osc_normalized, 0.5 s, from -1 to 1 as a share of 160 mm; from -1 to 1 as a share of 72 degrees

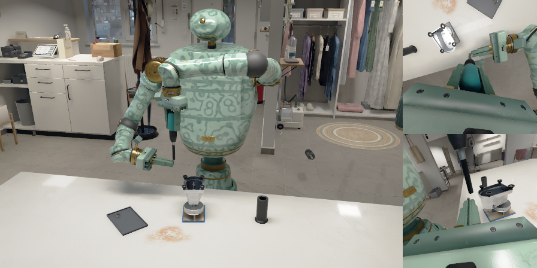R 362 -113 151, 0 99 -13, 100 0 0, 2. L 370 -96 309, 0 0 -100, -50 -87 0, 34. Base. Camera 1554 244 735, -92 -18 -35, -19 98 0

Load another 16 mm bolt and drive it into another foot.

[0.000, 0.000, 0.000, 0.000, 0.000, 0.000, 1.00, -0.017, -0.015, -0.008, 0.000, 0.000, 0.000, 0.56, 0.000, 0.000, 0.000]
